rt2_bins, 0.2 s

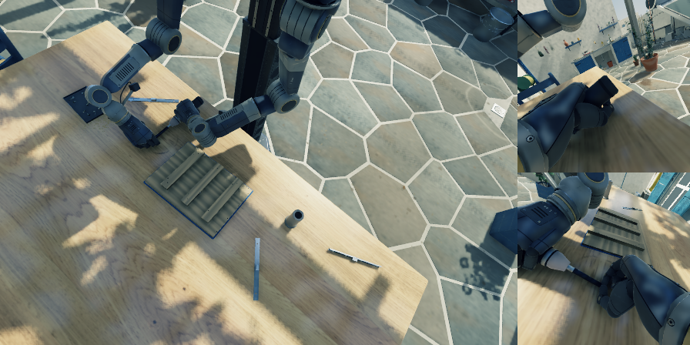R 408 -73 -3, -31 6 -95, 11 99 2, 0, tips 18 39 106, 19 52 108, 7 44 67, -10 41 60, -22 40 54. L 217 -83 -8, -33 -39 -86, 11 89 -44, 0, tips 36 -65 102, 20 -35 71, 5 -34 71, -9 -29 67, -21 -28 66. Base. Camera 665 458 907, -42 -15 -89, -63 76 17

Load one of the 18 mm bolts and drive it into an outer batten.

0 128 128 128 128 128 128 255 128 129 128 128 128 128 128 128 128 128 128 128 128 128 128 127 128 128 128 128 128 255 128 128 128 128 128 128 128 128 128 128 128 128 128 128 128 128 128 128
